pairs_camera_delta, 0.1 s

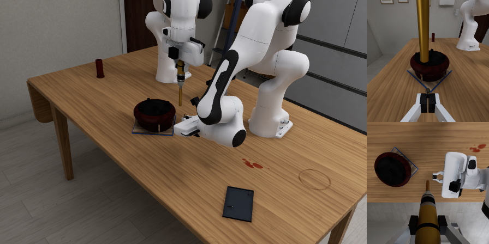R -8 -209 1278, -4 85 52, 66 42 -63, 30. L 12 -12 1374, -65 -25 72, 75 -33 57, 2. Camera 859, 3 -85 -53

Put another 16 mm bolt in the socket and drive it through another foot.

R: position x=+5 y=+13 z=+4 rotation rx=-0.2 ry=-0.1 rz=-0.2 grip=-29 | L: position x=-8 y=-4 z=+9 rotation rx=-0.1 ry=+0.0 rz=+0.1 grip=-2
